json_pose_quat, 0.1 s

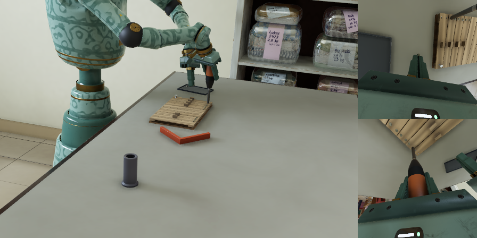R 552 10 142, 23 40 -89, -87 49 0, 37. L 440 124 63, 21 -29 -94, -26 -94 23, 2. Base. Camera 902 -1881 643, -23 91 -34, 96 27 6
{"right": {"position": [0.552, 0.010, 0.142], "rotation": [0.206, -0.489, 0.839, 0.121], "gripper": 0.037}, "left": {"position": [0.440, 0.124, 0.063], "rotation": [0.132, 0.977, -0.118, 0.123], "gripper": 0.002}, "base": [0.000, 0.000, 0.000]}

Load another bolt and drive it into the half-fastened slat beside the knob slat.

{"right": {"position": [0.551, 0.010, 0.137], "rotation": [0.203, -0.489, 0.840, 0.120], "gripper": 0.000}, "left": {"position": [0.465, 0.079, 0.064], "rotation": [0.185, 0.956, -0.143, 0.178], "gripper": 0.004}}
